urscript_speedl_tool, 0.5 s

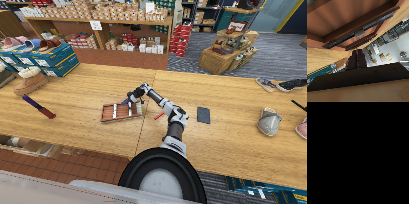R -245 638 519, -82 48 -31, 21 -26 -94, 6. Base. Head 9 50. Camera 705, 0 77 64, 100 0 0

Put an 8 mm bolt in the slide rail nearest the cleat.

speedl(in_tool([-0.038, -0.055, 0.107, -0.02, -0.18, -0.51]), a=5)
rq_move(255)
set_base([0.000, 0.000, 0.000])
set_head([0.00, 0.00])
